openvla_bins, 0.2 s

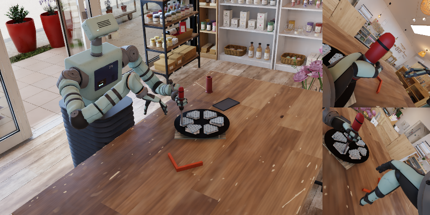R -28 24 1606, 7 88 48, 100 -5 -6, 81, tips 13 -11 103, 18 87 105, 3 89 105. L 82 -10 1733, -45 46 -77, -89 -23 38, 0, tips 29 -53 87, 17 -30 58, 4 -30 57. Base. Camera 1007, -7 -87 -48

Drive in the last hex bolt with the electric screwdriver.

128 128 128 128 128 128 255 128 128 128 128 128 128 128 128 128 128 128 128 128 128 128 0 128 128 128 128 128 128 128 128 128 128 128 128
